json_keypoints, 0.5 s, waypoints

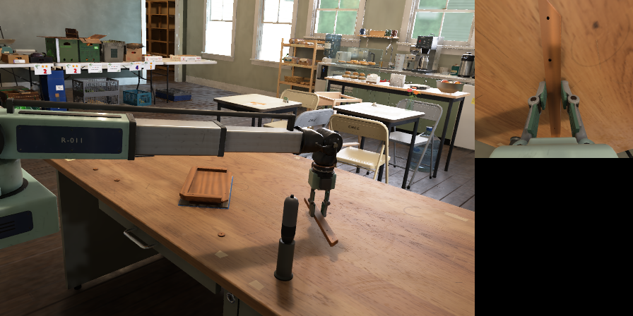R 851 -354 52, 0 0 -100, 77 -64 0, 24. Base. Camera -144 -962 578, 68 67 -31, 71 -70 6
{"arm": {"points": [850.6, -353.8, 171.9, 833.8, -340.1, 51.8, 867.7, -368.6, 52.0]}, "base": [0.0, 0.0, 0.000]}

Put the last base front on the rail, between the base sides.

{"arm": {"points": [845.6, -133.2, 186.4, 838.8, -126.6, 66.4, 853.3, -140.3, 66.5]}}
